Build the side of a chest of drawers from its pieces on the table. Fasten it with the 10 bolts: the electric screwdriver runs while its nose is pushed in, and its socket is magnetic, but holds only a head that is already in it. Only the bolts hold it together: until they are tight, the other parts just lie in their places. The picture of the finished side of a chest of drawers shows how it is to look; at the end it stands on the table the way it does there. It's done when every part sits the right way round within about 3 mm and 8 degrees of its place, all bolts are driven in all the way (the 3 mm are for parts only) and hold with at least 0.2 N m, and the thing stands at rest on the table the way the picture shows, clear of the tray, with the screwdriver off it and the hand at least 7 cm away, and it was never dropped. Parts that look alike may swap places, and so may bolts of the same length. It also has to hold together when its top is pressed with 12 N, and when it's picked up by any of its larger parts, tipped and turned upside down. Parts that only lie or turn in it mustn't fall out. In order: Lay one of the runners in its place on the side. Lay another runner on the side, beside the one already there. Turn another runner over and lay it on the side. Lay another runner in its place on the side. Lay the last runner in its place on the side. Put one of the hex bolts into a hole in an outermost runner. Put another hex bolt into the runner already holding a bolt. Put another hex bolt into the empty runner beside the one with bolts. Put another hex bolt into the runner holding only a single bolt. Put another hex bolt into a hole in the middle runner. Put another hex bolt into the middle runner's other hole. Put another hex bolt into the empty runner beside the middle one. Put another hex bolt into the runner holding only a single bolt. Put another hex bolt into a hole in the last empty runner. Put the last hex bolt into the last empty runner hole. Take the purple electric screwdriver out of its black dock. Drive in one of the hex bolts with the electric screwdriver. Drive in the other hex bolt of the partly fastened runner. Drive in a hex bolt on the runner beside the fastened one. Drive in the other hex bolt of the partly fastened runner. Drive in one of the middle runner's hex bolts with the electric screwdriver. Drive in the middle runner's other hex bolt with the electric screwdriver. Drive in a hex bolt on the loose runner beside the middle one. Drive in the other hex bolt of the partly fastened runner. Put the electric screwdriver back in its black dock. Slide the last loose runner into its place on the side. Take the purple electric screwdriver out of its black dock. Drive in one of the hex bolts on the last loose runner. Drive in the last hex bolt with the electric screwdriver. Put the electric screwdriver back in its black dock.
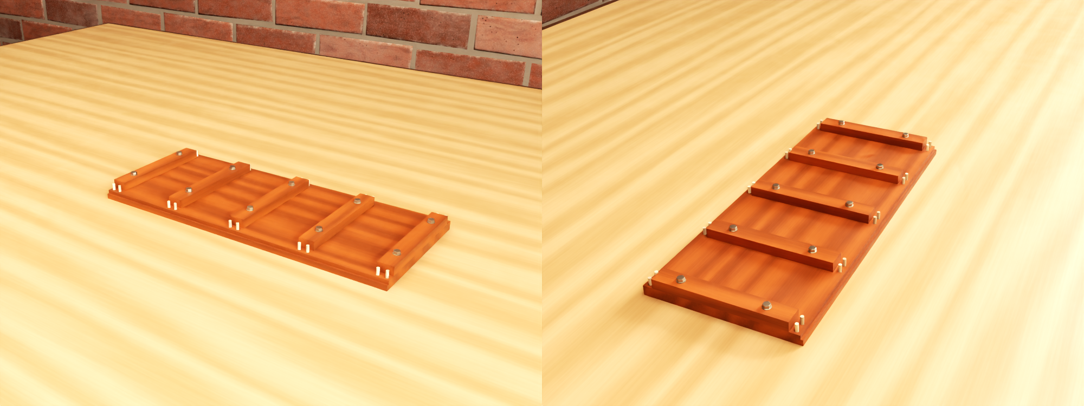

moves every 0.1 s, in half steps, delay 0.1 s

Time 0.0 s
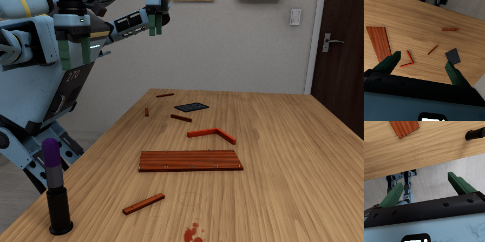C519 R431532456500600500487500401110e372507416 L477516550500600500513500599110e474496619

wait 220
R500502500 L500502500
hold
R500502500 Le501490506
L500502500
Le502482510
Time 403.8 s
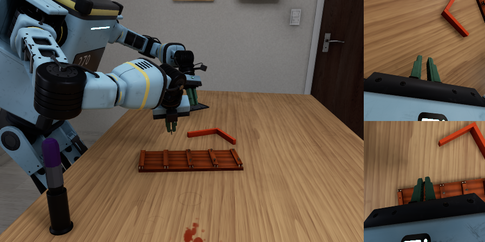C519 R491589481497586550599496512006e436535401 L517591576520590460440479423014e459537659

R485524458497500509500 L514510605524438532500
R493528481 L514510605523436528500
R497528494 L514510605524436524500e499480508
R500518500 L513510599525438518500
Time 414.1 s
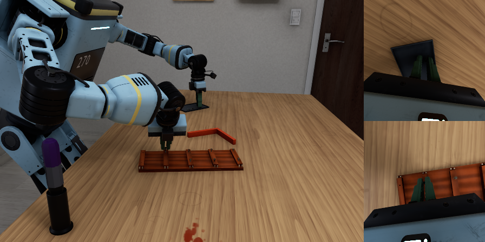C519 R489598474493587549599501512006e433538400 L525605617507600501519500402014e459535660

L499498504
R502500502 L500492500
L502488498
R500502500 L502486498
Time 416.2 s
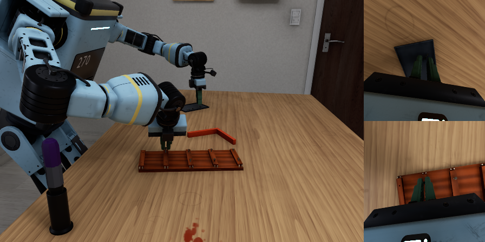C519 R489599475493587550599501512006e433537400 L525602617507600501519500402014e459534661

R501500504
R498502502
R496502501
R496502499
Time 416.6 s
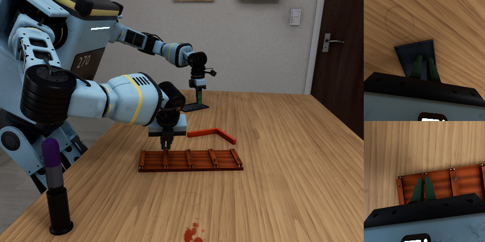C519 R489599475494587549599500512006e433537400 L525602617507600501519500402014e459534661

R498502498
R500502498
R500502500
R500504500
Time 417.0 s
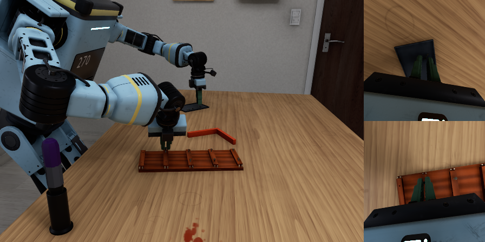C519 R489599475493587550599501512006e433537400 L525602617507600501519500402014e459534661

hold
hold
hold
hold
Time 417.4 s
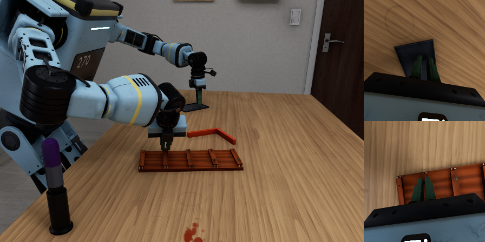C519 R489599475493587549599501512006e433537401 L525602617507600501519500402014e459534661

hold
hold
hold
hold
hold
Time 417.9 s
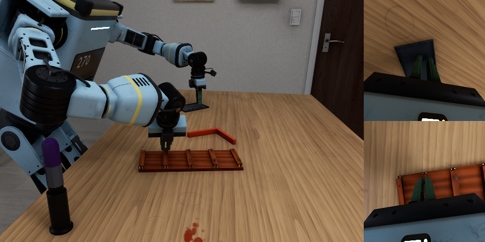C519 R489599475493587550599501512006e433537401 L525602617507600501519500402014e459534661

hold
hold
hold
hold
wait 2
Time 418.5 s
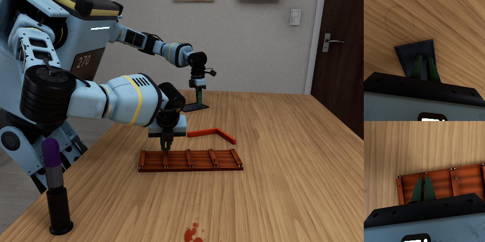C519 R489599475493587550599501512006e433537401 L525602617507600501519500402014e459534661

hold
hold
hold
hold
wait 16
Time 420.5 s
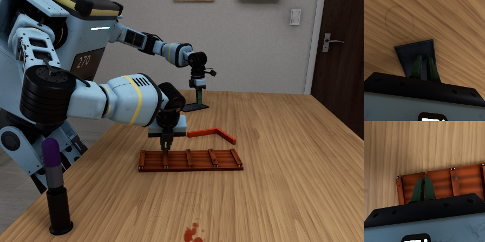C519 R489599475493587550599501512006e433537401 L525602617507600501519500402014e459534661

hold
hold
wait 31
R500504500
R500506500
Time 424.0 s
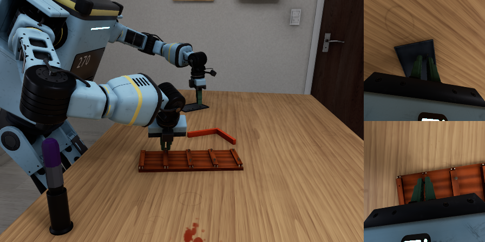C519 R489599475493587549599501512006e433537401 L525602617507600501519500402014e459534661

R500508500
R500508500500500500514
R500506500500500500509
hold
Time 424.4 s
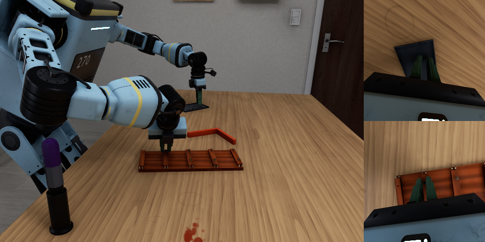C519 R489601475493587550599501512015e433538401 L525602617507600501519500402014e459534661

hold
hold
R500492500 L500492500
R500480500 L498482500500500500503
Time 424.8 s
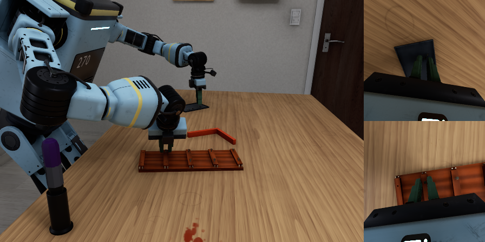C519 R489601475493587550599501512015e433538401 L525601617507600501519500402014e459534661

R500462500 L496478501499506494500
R500446500 L494482501498516486495
R500456500 L488486502496528474500
R500478500 L482488503496538464500
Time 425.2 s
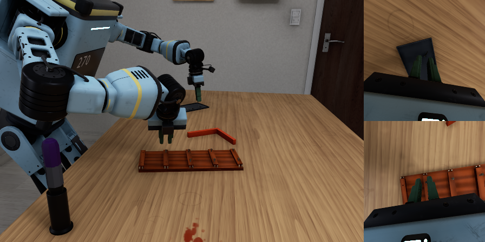C519 R489591475494587549599500512015e433535399 L523597618518598498508497400011e454531665

L478488504499542460500
L480488501501540459500
L486498500500530467500
L492510499501518480500
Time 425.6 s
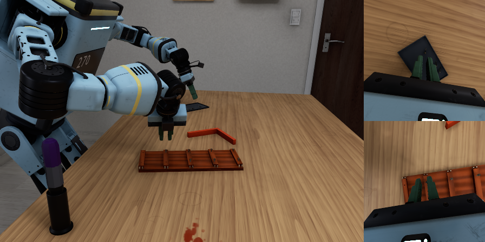C519 R489591475493587550599501512015e433534399 L519595618543590490479499402011e441523673

L496518501501508492500
L498520500500504498500
L500514500
hold
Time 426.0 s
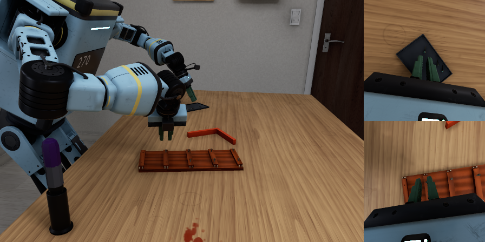C519 R489591475493587550599501512015e433534399 L519599618546588488475500403011e440524673

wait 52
L502500500
L508502499500498498500
L519506495499496492500
L533512492498496488500
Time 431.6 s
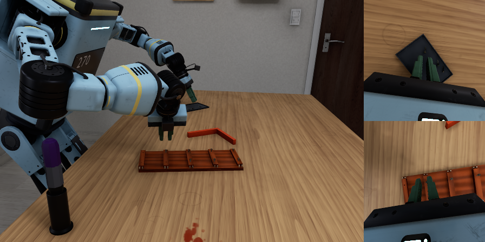C519 R489591475493587550599501512015e433534399 L520599618547588488476500403011e441525672

L539514491498496486500
L537512492496496487500e516516489
L525512494496496490500
R500500500 L514512498499498494500
